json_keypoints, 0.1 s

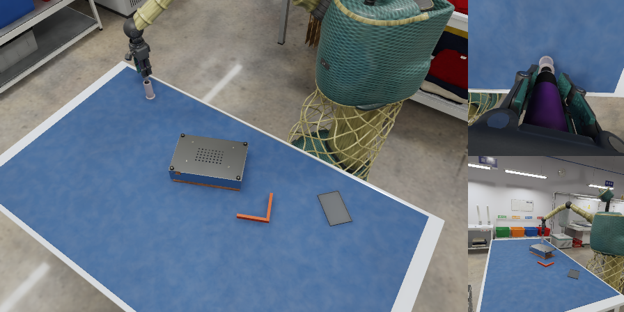R 895 -470 935, 1 1 -100, 27 -96 -1, 35. Base. Camera 1093 976 2132, -25 -54 -81, -90 43 -1
{"arm": {"points": [894.2, -470.8, 1054.5, 887.7, -443.2, 934.7, 902.7, -495.9, 934.3]}, "base": [0.0, 0.0, 0.000]}

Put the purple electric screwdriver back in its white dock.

{"arm": {"points": [893.7, -470.7, 1053.7, 888.8, -447.9, 933.9, 901.1, -491.3, 933.6]}}
